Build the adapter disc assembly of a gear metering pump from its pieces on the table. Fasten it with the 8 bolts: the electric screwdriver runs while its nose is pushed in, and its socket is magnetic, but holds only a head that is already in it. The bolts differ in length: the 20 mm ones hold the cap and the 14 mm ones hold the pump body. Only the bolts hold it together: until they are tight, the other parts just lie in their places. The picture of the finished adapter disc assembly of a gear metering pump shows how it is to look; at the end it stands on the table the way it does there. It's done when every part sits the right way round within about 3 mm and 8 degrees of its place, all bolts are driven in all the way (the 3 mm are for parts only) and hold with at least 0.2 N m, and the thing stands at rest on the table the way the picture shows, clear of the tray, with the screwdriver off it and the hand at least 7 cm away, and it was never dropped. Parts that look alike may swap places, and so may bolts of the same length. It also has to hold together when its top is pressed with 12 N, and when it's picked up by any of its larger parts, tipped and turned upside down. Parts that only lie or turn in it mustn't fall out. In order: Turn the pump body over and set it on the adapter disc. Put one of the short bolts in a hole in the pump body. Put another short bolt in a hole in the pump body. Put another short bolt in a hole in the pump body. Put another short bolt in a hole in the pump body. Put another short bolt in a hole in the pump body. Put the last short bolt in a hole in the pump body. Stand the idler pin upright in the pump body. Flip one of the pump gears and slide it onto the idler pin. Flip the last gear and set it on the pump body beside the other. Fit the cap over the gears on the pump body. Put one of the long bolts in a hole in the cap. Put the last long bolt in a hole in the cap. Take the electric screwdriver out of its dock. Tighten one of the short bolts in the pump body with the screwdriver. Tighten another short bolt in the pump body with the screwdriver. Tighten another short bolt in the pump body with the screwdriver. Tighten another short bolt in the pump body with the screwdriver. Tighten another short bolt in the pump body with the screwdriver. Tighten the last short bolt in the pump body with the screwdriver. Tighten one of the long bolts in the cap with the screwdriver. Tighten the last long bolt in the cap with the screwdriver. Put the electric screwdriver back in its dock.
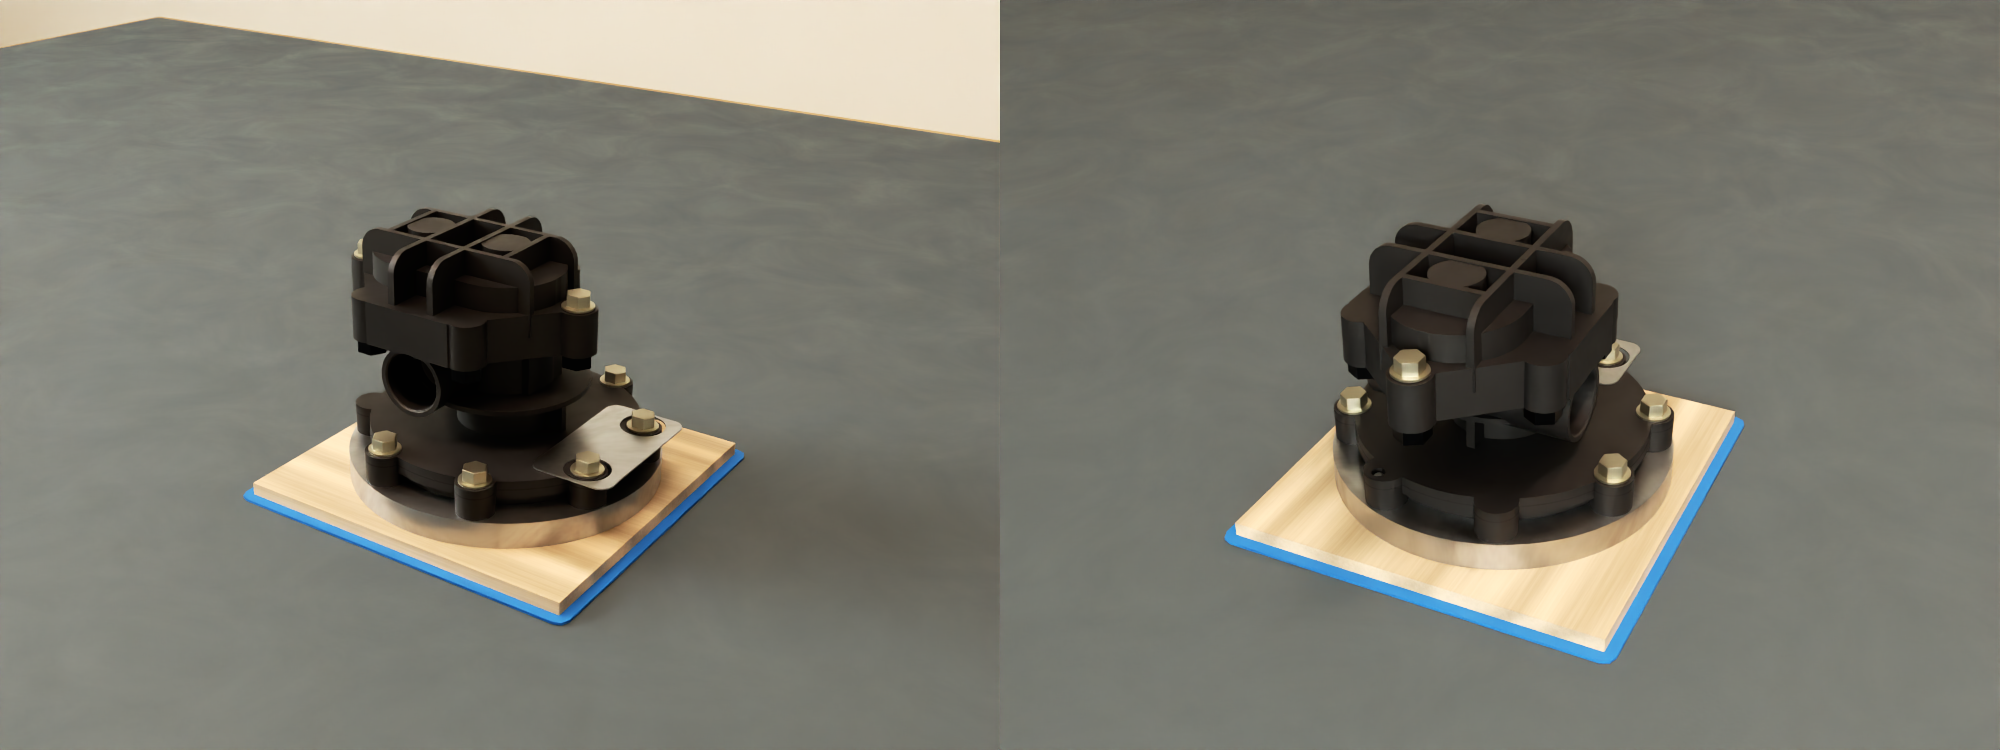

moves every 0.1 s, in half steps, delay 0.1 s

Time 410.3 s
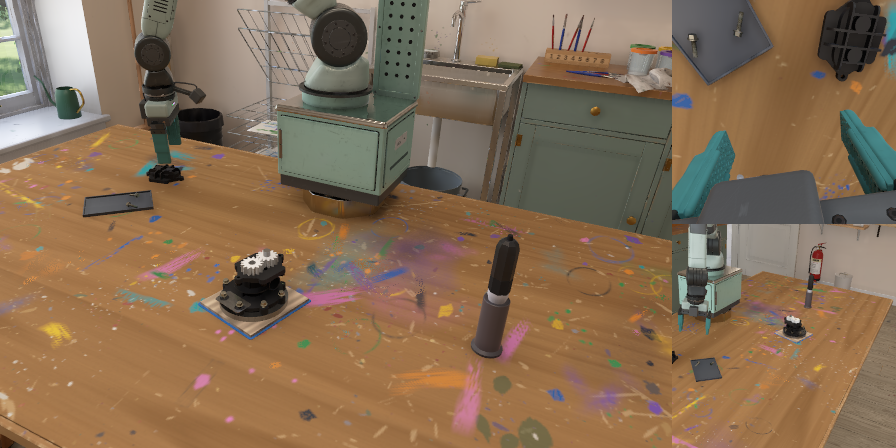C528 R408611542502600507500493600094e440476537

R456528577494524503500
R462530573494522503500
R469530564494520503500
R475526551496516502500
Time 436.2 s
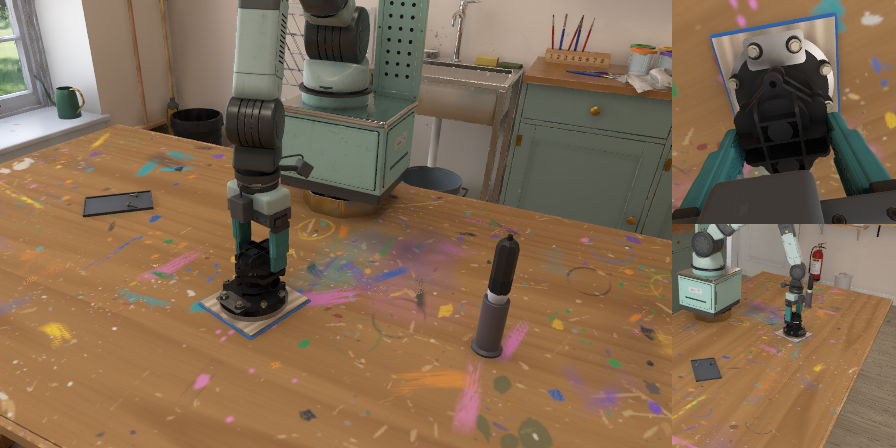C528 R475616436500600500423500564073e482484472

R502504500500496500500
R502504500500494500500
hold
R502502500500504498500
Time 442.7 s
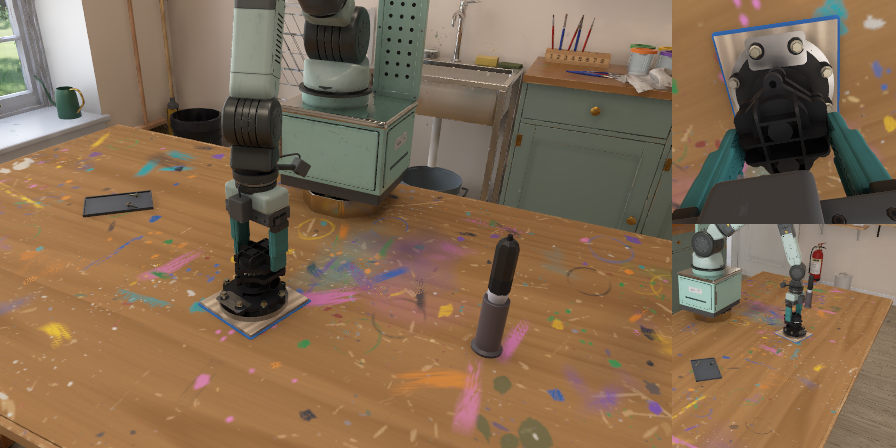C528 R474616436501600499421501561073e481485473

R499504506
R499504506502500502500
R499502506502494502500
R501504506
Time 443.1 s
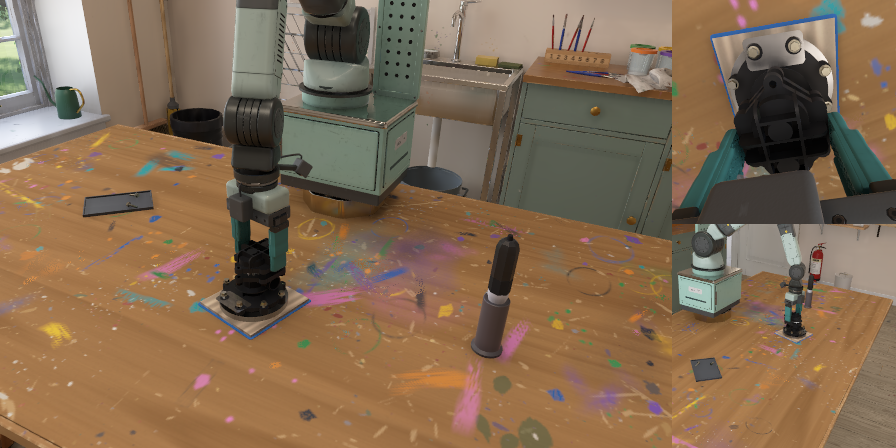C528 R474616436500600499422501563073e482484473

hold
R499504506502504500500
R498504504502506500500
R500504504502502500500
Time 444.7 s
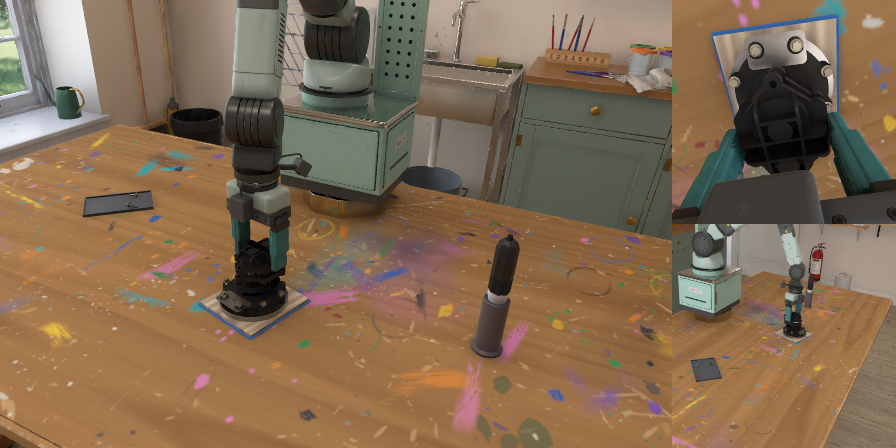C528 R474616436500600499421501561073e482484473

hold
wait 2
R498500504502504500500
R498496502504506500500
R498492502
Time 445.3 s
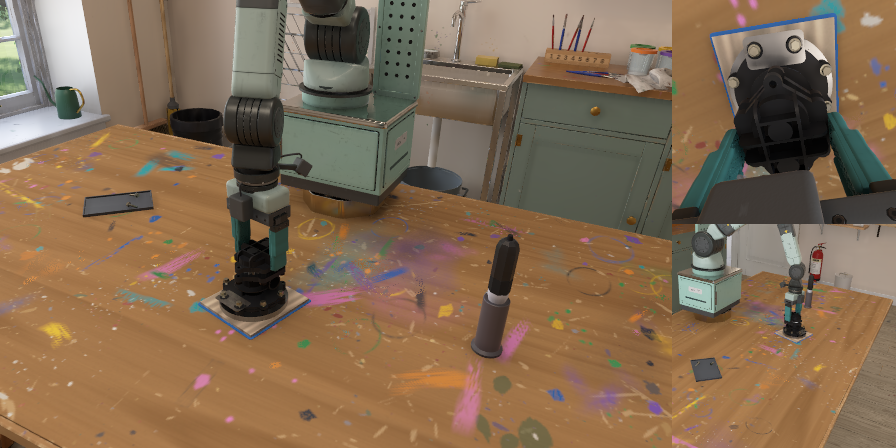C528 R474616436501600499422501563073e482484473

R498492500502504502500
R498492498
R500492498500504500500
R500494498
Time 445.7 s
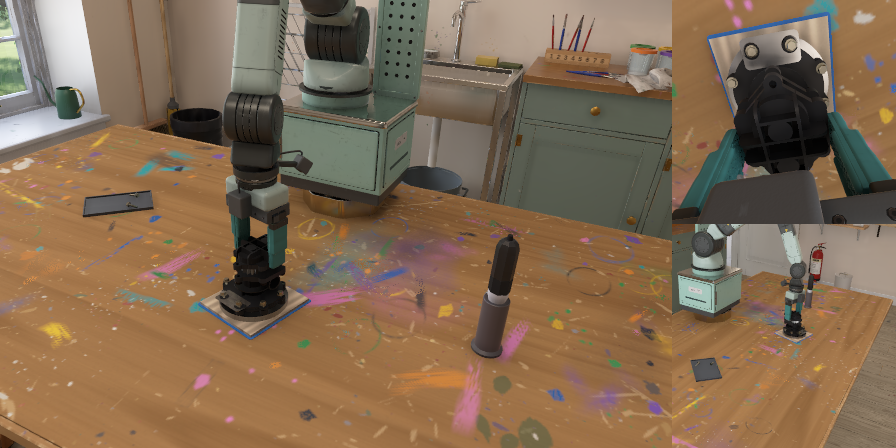C528 R474614436500600501424499565073e483483473

hold
hold
hold
hold
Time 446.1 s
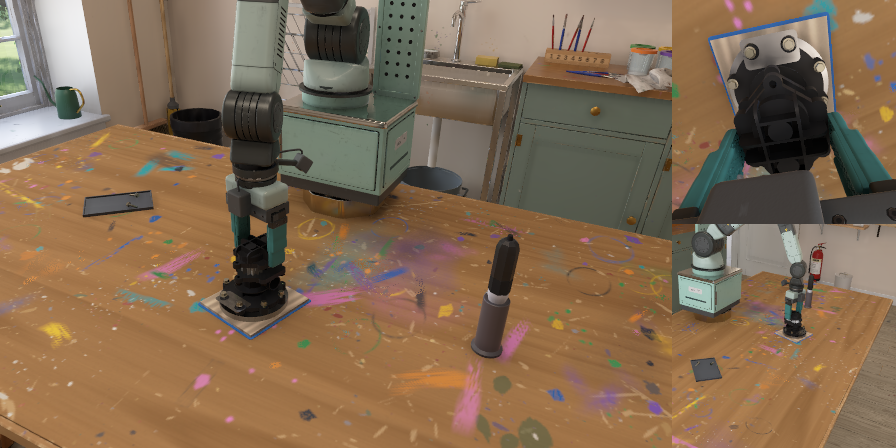C528 R474614436500600501425500566073e483483473

hold
hold
hold
hold
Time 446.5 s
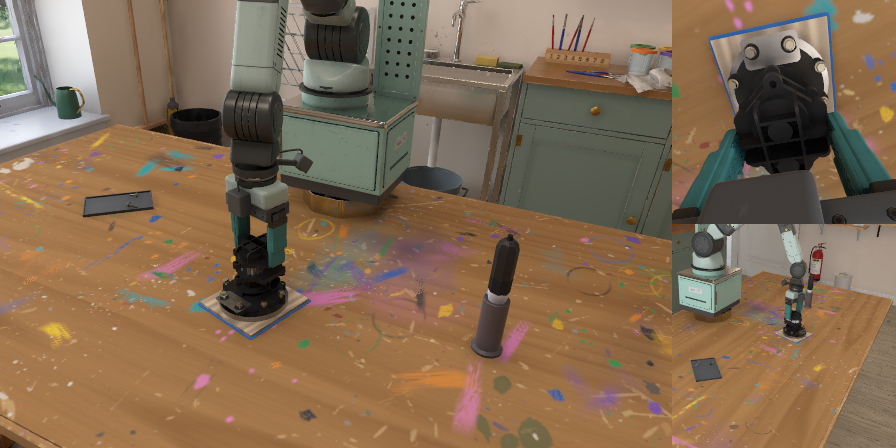C528 R474614436500600501425500566073e483483473

hold
hold
R500500500502500502500
R502500500505500506500
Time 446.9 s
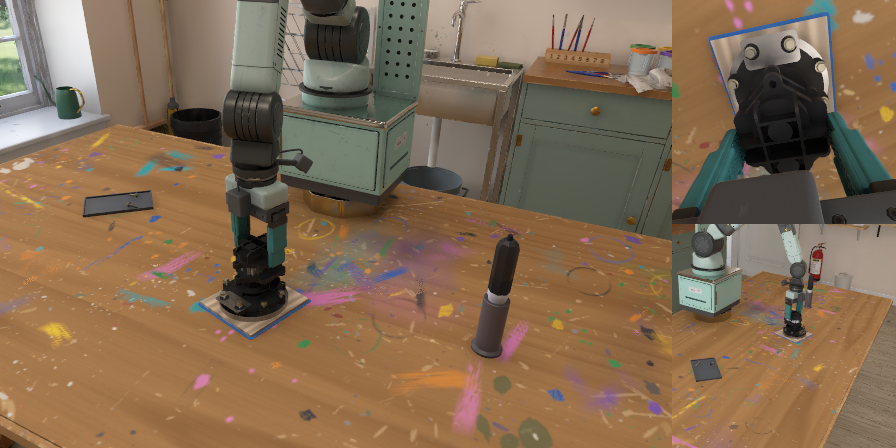C528 R474614436500600501425499566073e483483473

R504500498509500511500
R504500496512500515500
R504500496512500515500
R504500498511500513500
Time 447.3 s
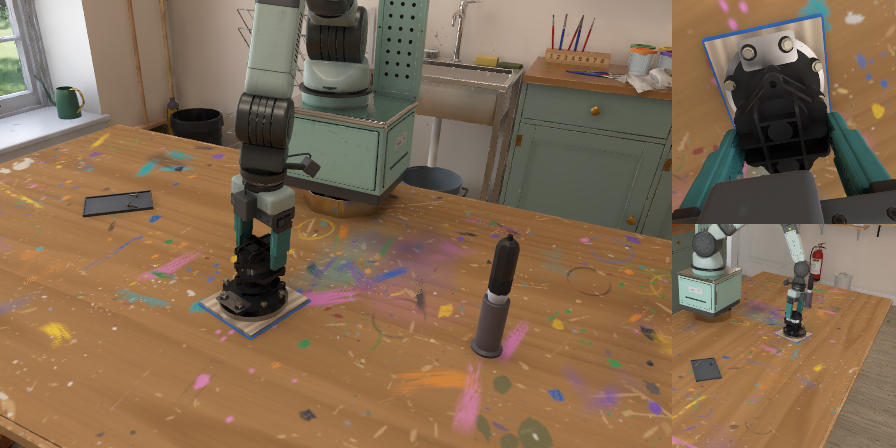C528 R475614435492599508425489565073e490484470

R502500498509500513500
R502504498507500509500
R502506500
R498504500
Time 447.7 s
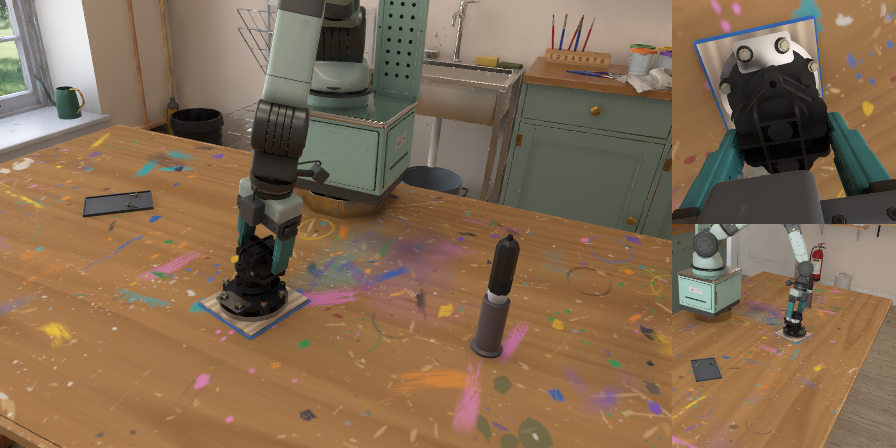C528 R475614435484598514427479564073e498487467

R496502502
R494502505
R494500505498500498500
R496500504493500495500
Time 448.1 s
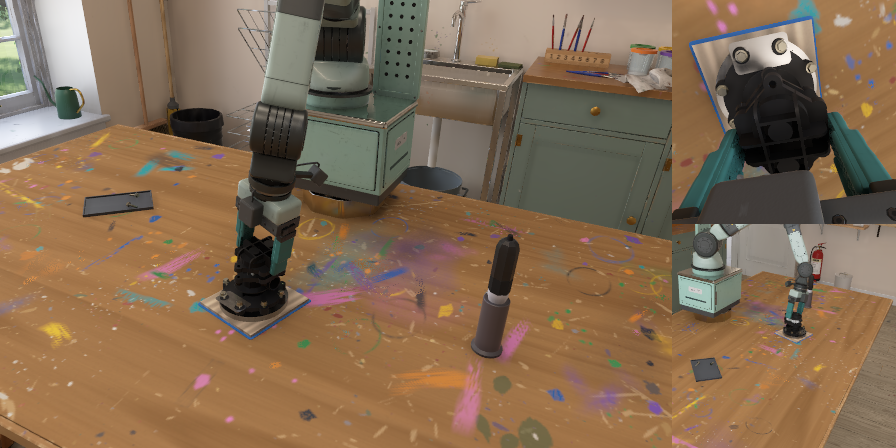C528 R474615436484598514426479564073e498487467

R500502502491500489500
R500502502488500485500
R500502502488500485500
R500502500491500489500
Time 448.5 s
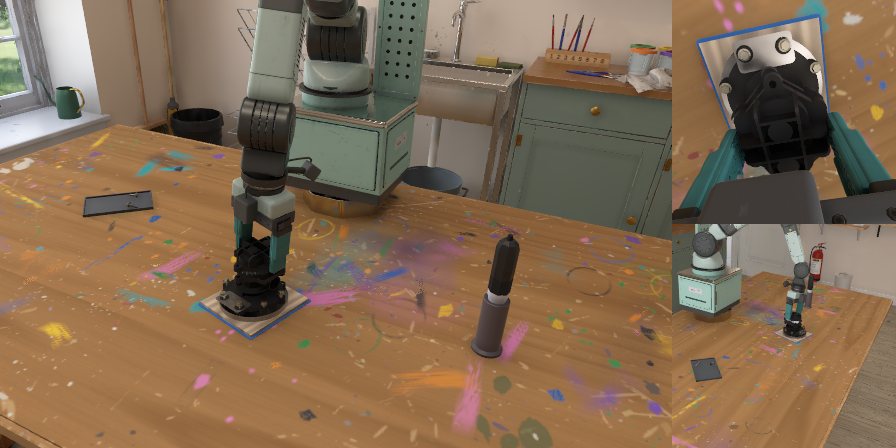C528 R474615436493600506425490566073e491485469

R500502500491500491500
R500500500493500493500
R500500498495500494500
R500504498
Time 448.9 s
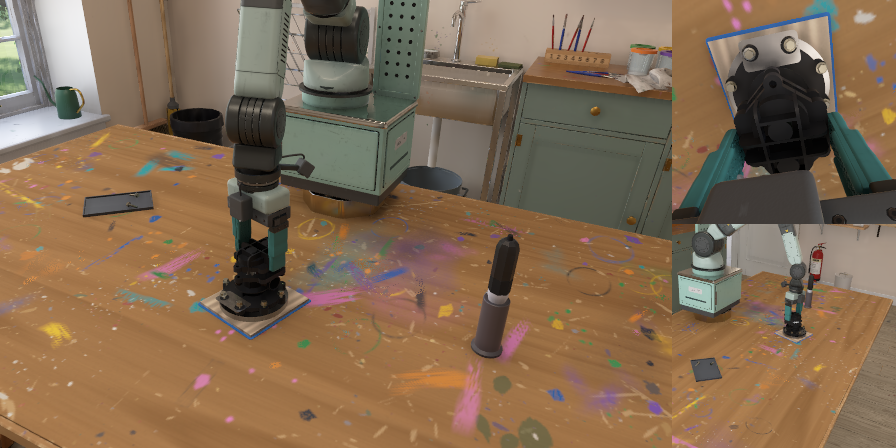C528 R474615436499600500425499566073e484484472

R500508500
R500508500
R500500500
hold
hold
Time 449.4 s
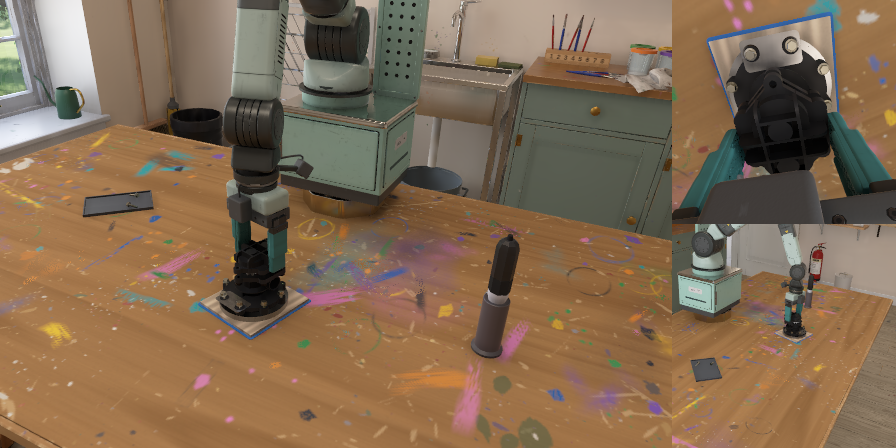C528 R474616436500600500425500566073e482484472

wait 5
R500502500
R500504500
hold
hold
R500502500
hold
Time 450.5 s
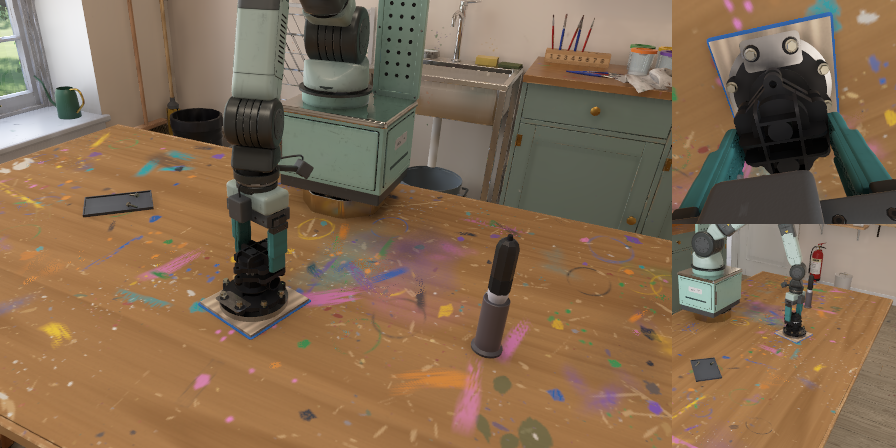C528 R474616436500600500425500566073e483485472

hold
R498504500
R500504502
hold
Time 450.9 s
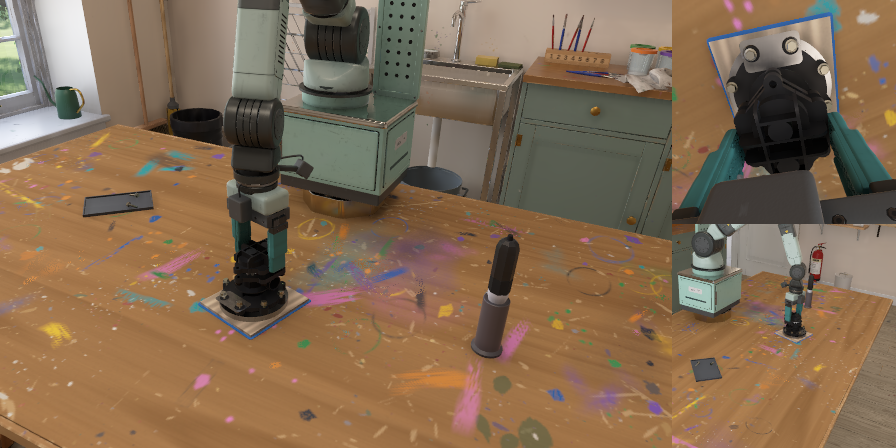C528 R474616436500600500425500566073e483485472

R502502502
R502502500
R502504498
hold
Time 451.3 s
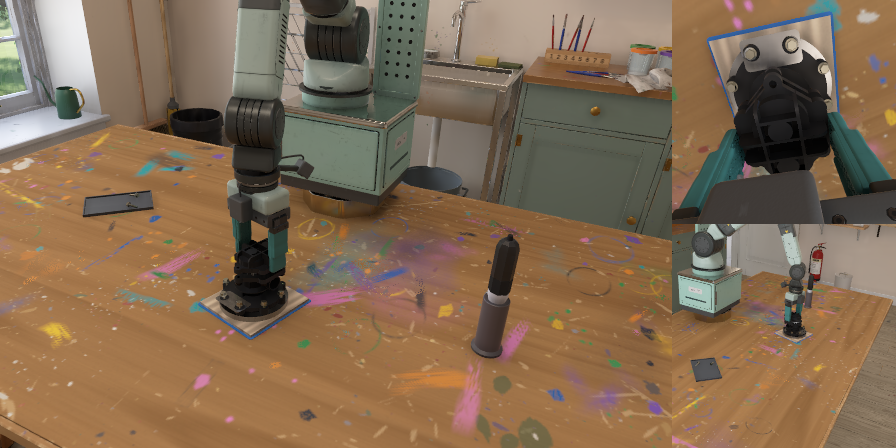C528 R474616436500600500425500566073e483484472

R500504498
R498502496
hold
R498502498
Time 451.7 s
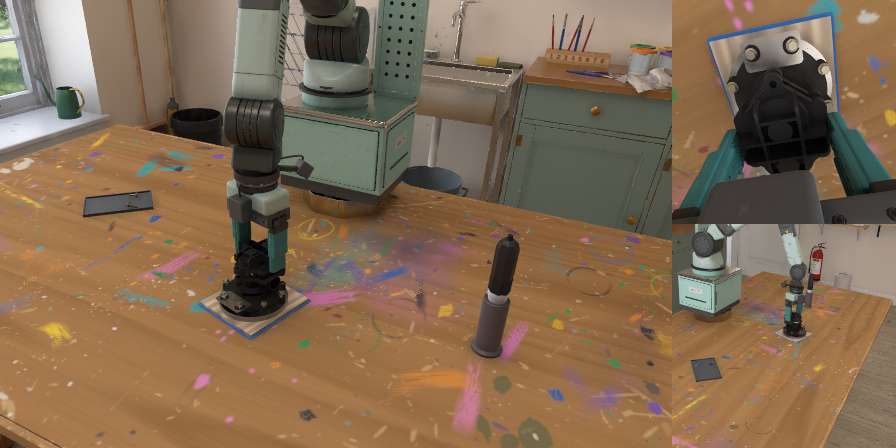C528 R474616436500600500425500566073e483485472

R496504500
R494502501
hold
R496502502
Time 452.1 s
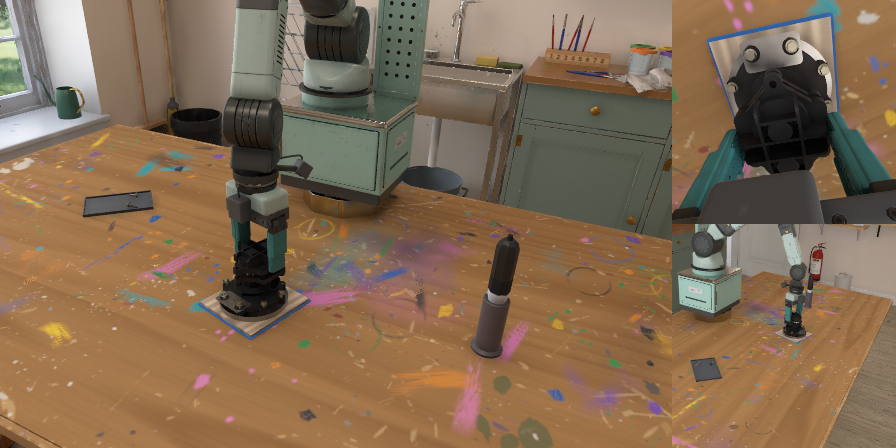C528 R474616436500600500425500566073e482485472

R496502504
R496504504
R498504504
R499504506
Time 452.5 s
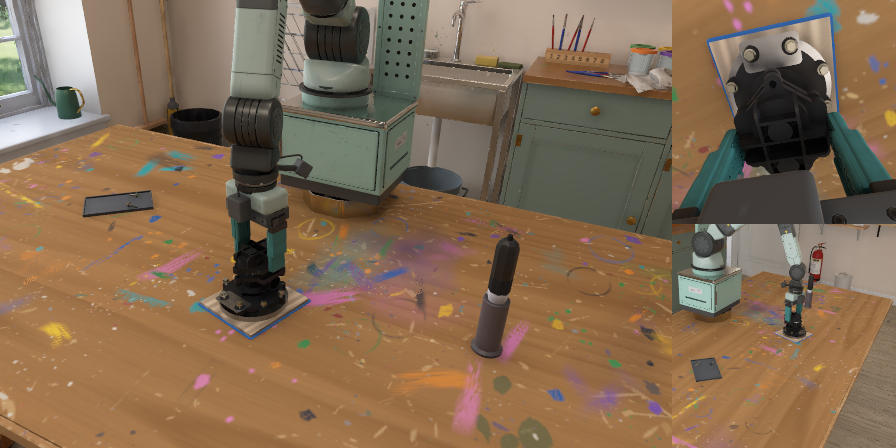C528 R474616436500600500425501566073e482484472

R501502506
R503504506
hold
R504504504
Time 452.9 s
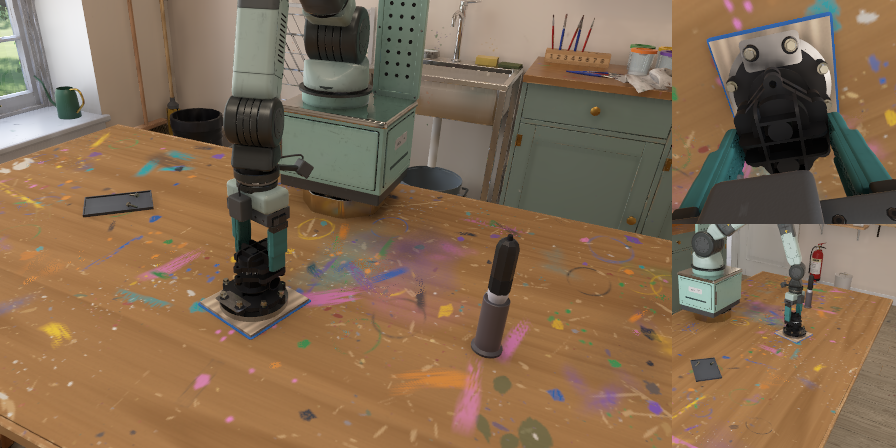C528 R474616436500600499425500566073e482484472

R504504502
hold
R502504500
R502504498
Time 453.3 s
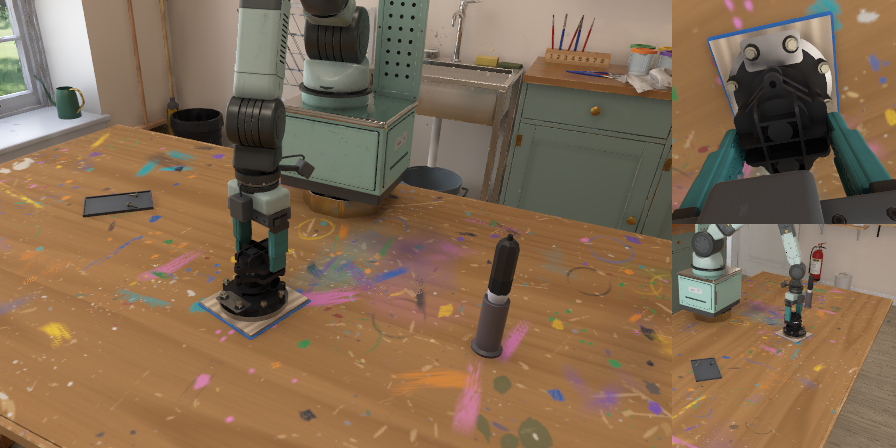C528 R474616436499600500425500566073e483484472

hold
R502504496
R500502496
R498502496
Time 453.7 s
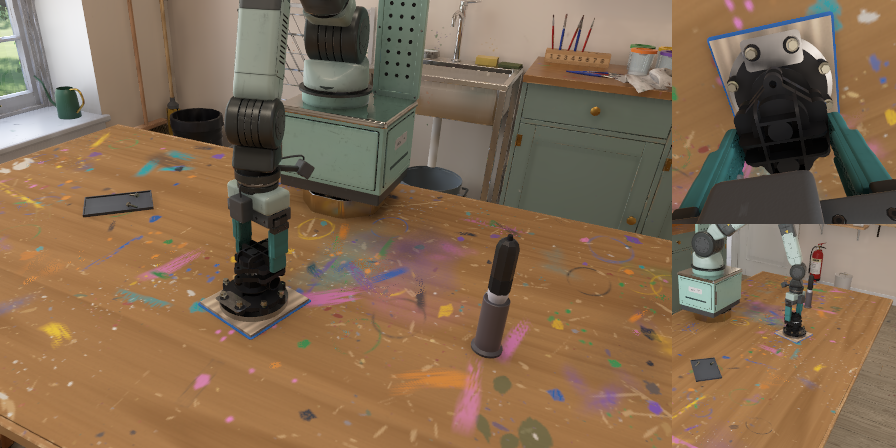C528 R474616436500600500425499566073e483485472

hold
R496504496
R494502499
hold
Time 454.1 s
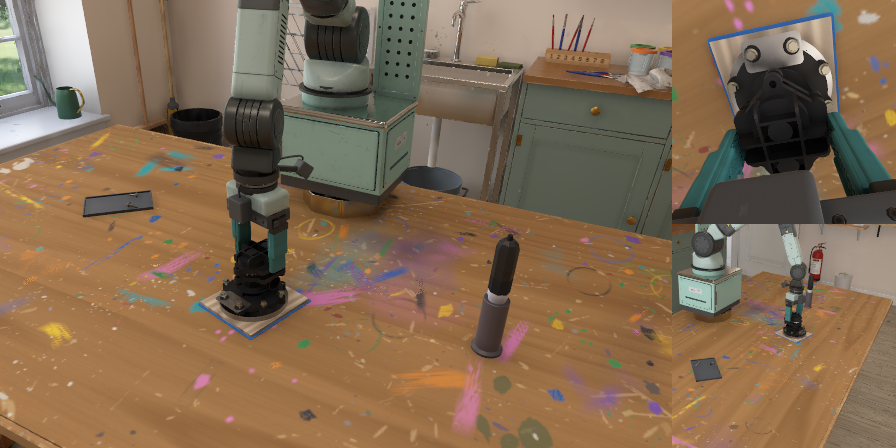C528 R474616435500600501425500566073e482485472

R494502501
hold
R494502503
R494502505
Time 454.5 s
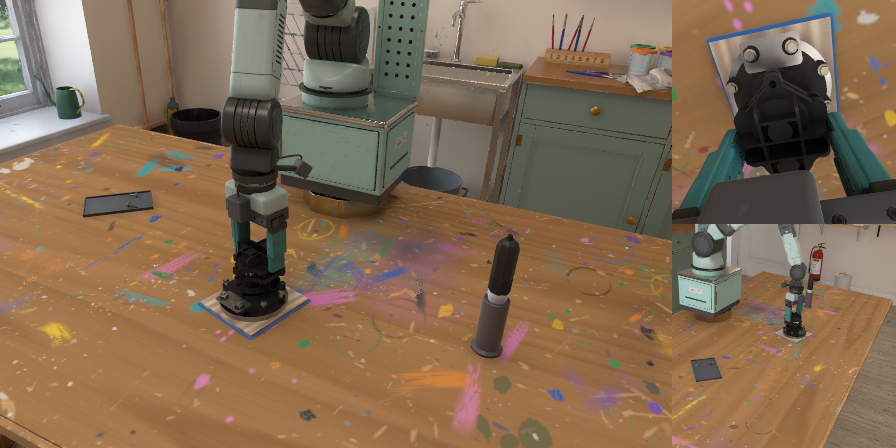C528 R474616436501600500425500566073e482485472

R496502504
R496504504
R499504506
R501504506
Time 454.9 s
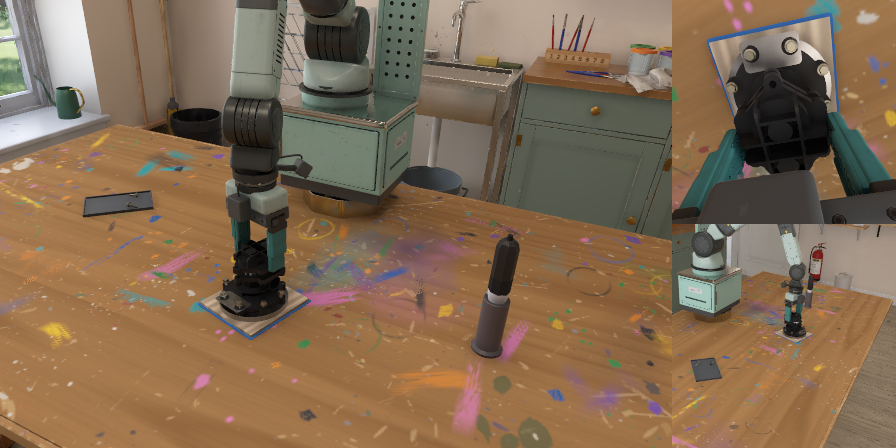C528 R474616436500600499425501566073e482484472

R500502504
R500504504
R502504502
hold
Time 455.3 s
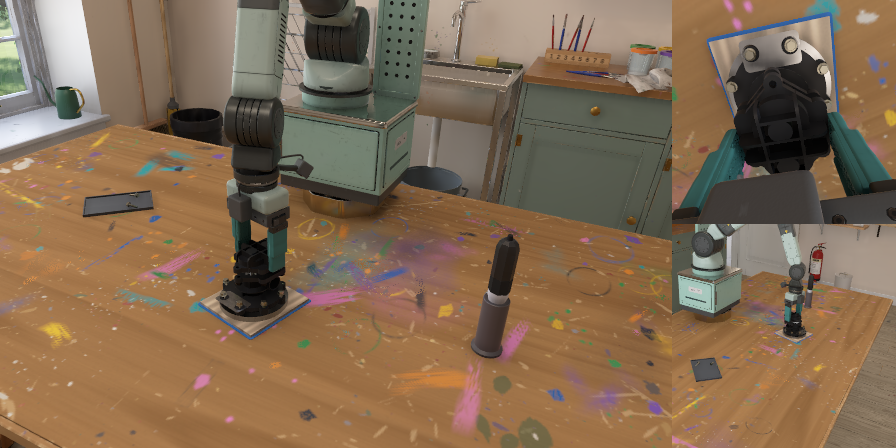C528 R474616436500600499425500566073e482484472

R500504500
hold
R500504502
R500502502500504500500
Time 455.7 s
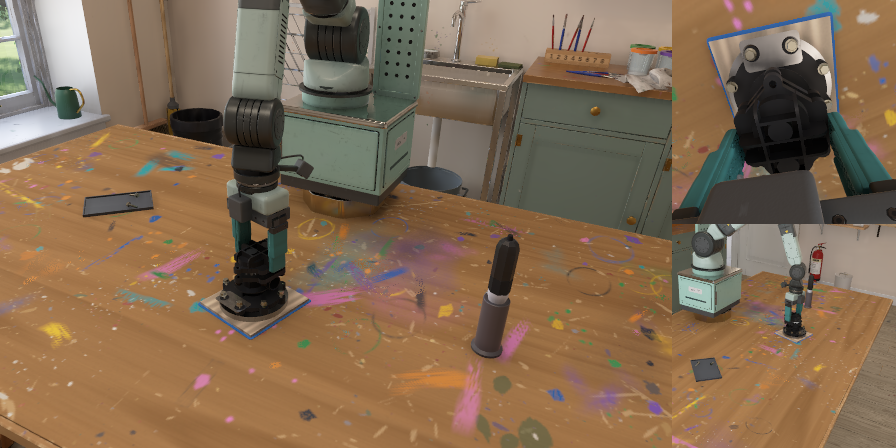C528 R474616436500600500425500566073e483484472

R500502500
R500504500500496500500
R500504500500492500500
hold
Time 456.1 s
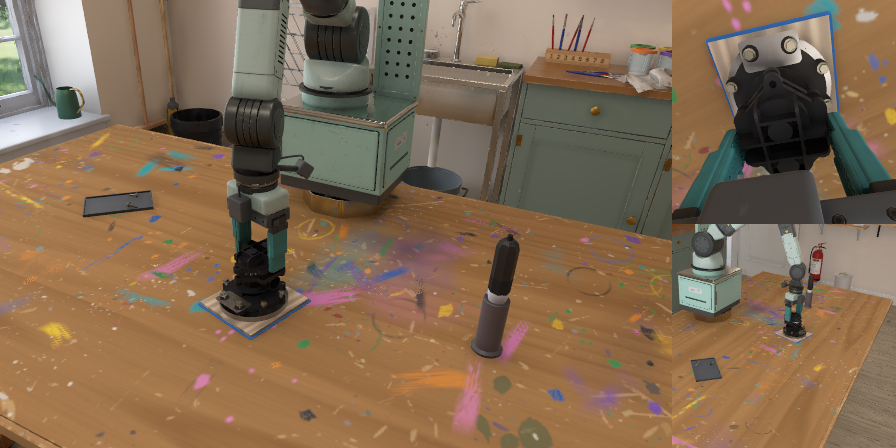C528 R474616436500600500425500566073e483484472

R498502500500502500500
R498502500500506500500
hold
R500504500500498500500
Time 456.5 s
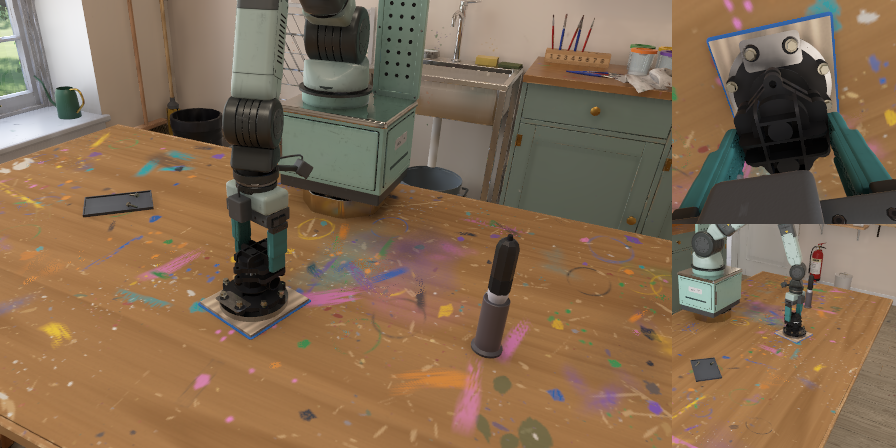C528 R474616436500600500425500566073e482485472

R502504500500494500500
R502502498
R500502500500500502500
R500502500500506500500
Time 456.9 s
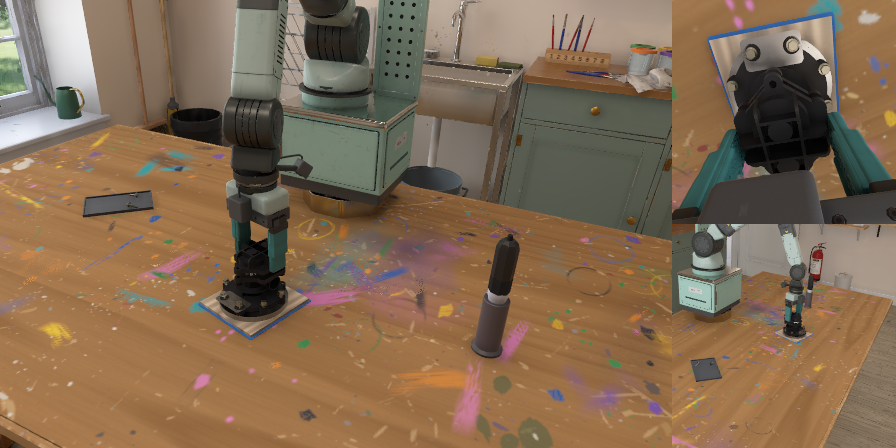C528 R474616436500600500424500565073e482485472

R502504500
R502502500500500500500
R500502498500494500500
R498504498500494500500
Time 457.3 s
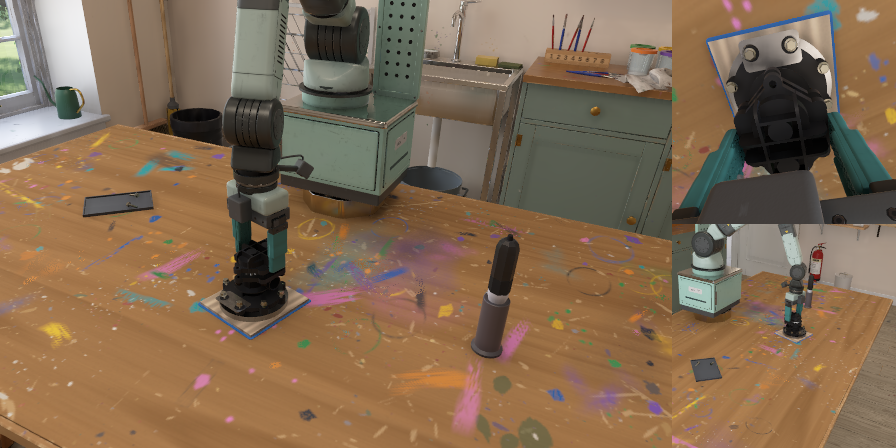C528 R474616436500600501425500566073e483485472

R498502500
R500502500498504502500
R498502498498508502500
R496502500500504500500
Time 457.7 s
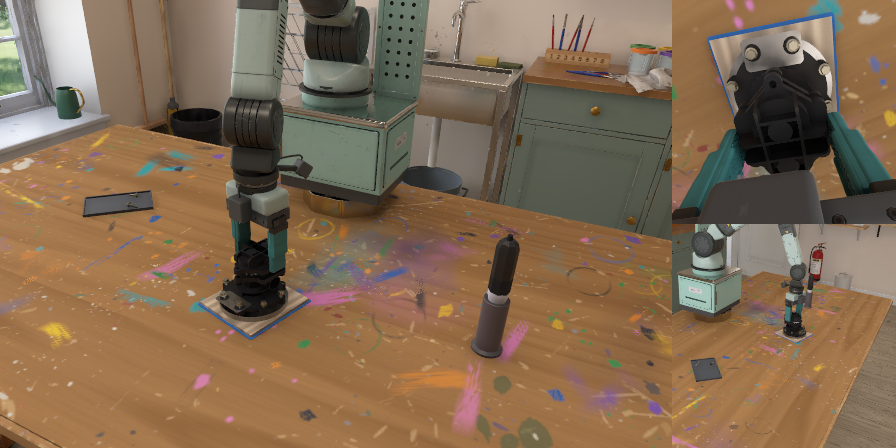C528 R474616436500600500424500566073e483485472

R498504502500496500500
R500502502500492500500
hold
R498502502500504500500
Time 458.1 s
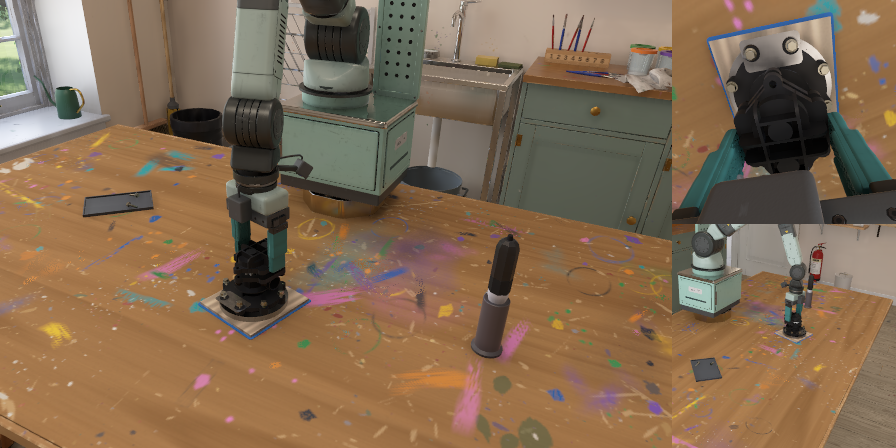C528 R474616436500600500424500565073e482485472

R498504504500508500500
R500504504
R502502502500496502500
R502502500500492502500
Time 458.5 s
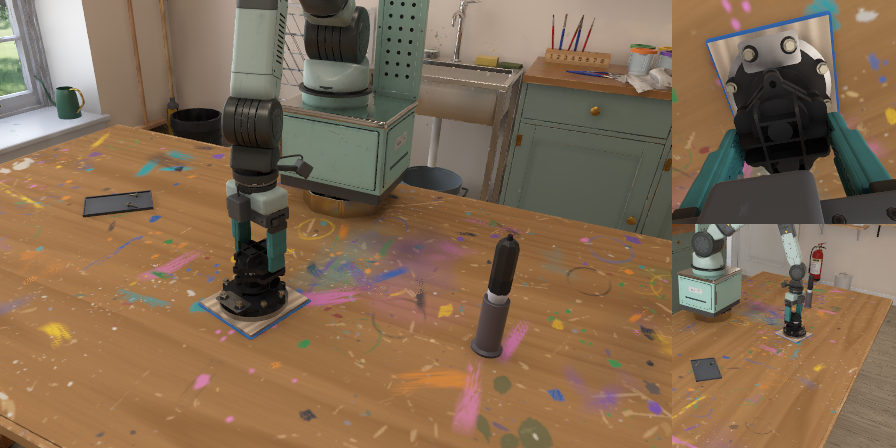C528 R474616436501600500426500567073e482484472

R502504502
R502504502500502500500
R502504500500506500500
R502502498
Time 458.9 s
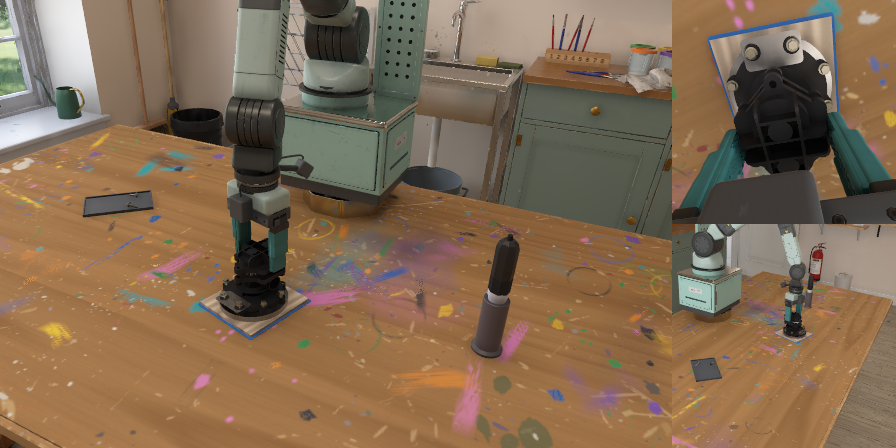C528 R474616436500600500424500565073e483484472

R502502498500500500500
R500504498500494500500
R496504498
R498502496500500500500
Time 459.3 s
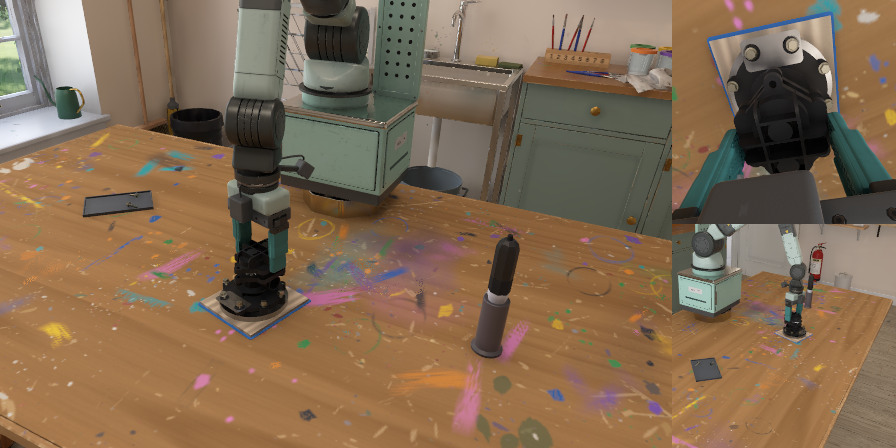C528 R474616436500600500424499565073e483485472

R498502496500506500500
R496502498498506500500
R496502500498502500500
R496502500498496500500
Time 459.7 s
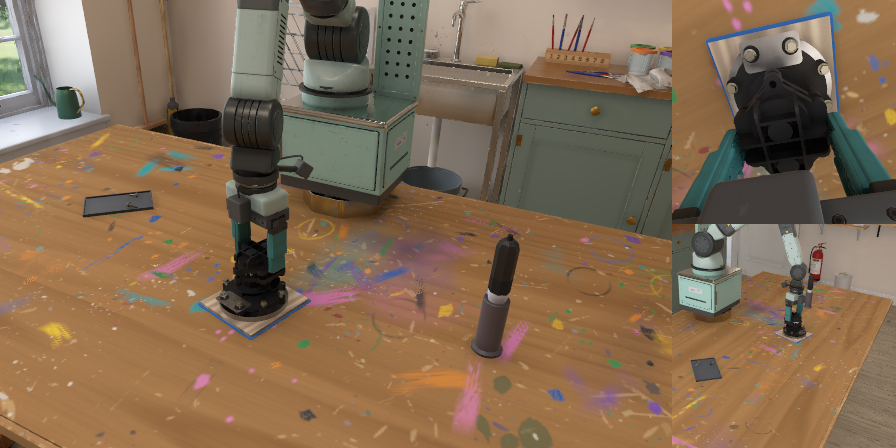C528 R474616436500600501425500567073e482485472

R498502500500492502500
R496502500500496502500
R494502503500504502500
R496502504500508502500
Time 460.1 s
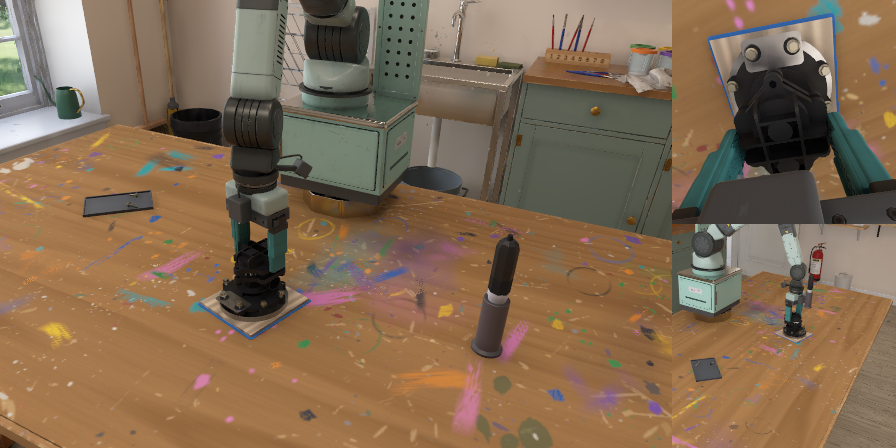C528 R474616436500600501424500564073e482485472

R496502504500504502500
R498502504500496500500
R502504502500492500500
hold
